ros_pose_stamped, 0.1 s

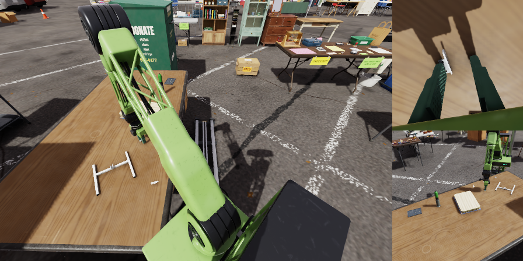R 748 -66 8, 0 0 -100, -99 -10 0, 36. Base. Camera -1 138 790, 51 -49 -71, -70 -72 0
pose: {position: {x: 0.7477, y: -0.0657, z: 0.0081}, orientation: {x: 0.743, y: -0.670, z: 0.000, w: 0.003}}
gripper: {position: 0.0363}
base: {forward: 0.0000, left: 0.0000, turn_left: 0.000}

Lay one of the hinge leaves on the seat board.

pose: {position: {x: 0.7499, y: -0.0652, z: 0.0050}, orientation: {x: 0.743, y: -0.669, z: 0.001, w: 0.003}}
